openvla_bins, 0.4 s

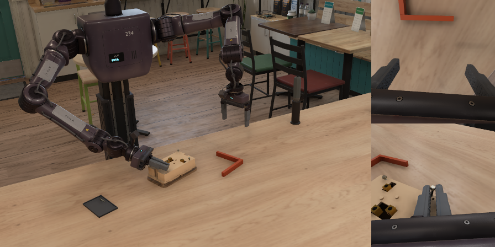R -77 163 1665, 93 35 -13, -26 36 -90, 8. L 208 -15 1836, 6 91 41, -70 -25 66, 109. Base. Camera 1662, -5 -91 -41

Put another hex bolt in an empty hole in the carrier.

127 128 128 119 127 131 0 128 128 128 128 128 128 252 128 128 128
